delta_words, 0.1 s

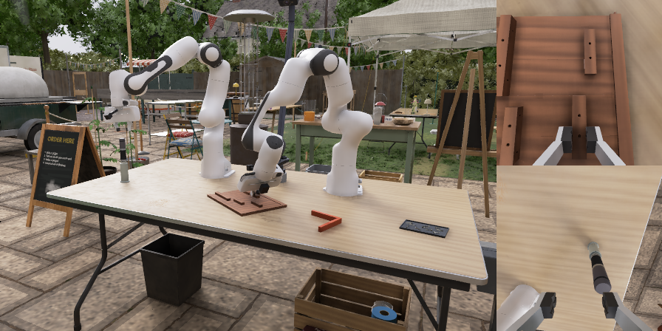R -627 225 1887, 6 99 -8, -92 8 39, 52. L 34 471 1594, -25 87 42, 86 0 51, 15. Camera 511, 0 21 98, 100 0 0

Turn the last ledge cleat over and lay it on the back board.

R left 17 down 5 away 31 tipaway 4 cw 3 tipleft 2 L right 0 close 15
